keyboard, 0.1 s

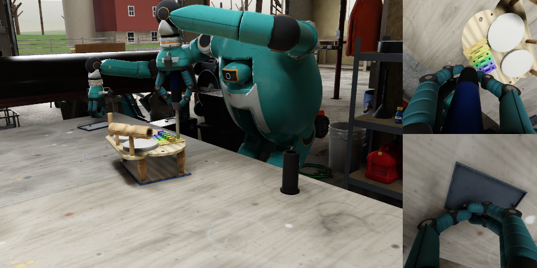R -471 350 1599, 0 100 0, -30 0 -95, 0, tips 0 -6 128, 12 4 130, -12 4 130. L -76 178 1015, 4 100 3, -99 4 14, 17, tips 0 18 145, 12 -18 146, -12 -14 147. Base. Camera 383, -1 26 96, 100 3 0

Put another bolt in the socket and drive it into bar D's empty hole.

R> d6 r6 s7 k1 q7 l1 L> r7 i1 x15
